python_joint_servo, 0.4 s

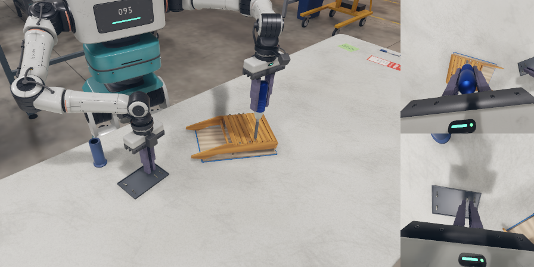R joints 69 26 -88 90 -110 82 -133, 466 -96 22, 2 1 -100, -31 95 0, 10. L joints 94 37 -87 69 -89 95 -145, 575 264 221, 1 0 -100, 4 -100 0, 37. Torso joints 363. Base. Camera 1227 -339 809, -67 39 -63, 51 86 0
right.servo_j([1.198, 0.454, -1.532, 1.576, -1.924, 1.430, -2.316])
right.gripper.move(0.010)
left.servo_j([1.643, 0.640, -1.521, 1.211, -1.554, 1.665, -2.531])
left.gripper.move(0.037)
torso.move(0.363)
base.move(0.000, 0.000, 0.000)

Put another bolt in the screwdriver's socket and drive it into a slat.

right.servo_j([1.188, 0.455, -1.538, 1.569, -1.934, 1.415, -2.320])
left.servo_j([1.638, 0.640, -1.522, 1.211, -1.556, 1.661, -2.532])
left.gripper.move(0.027)
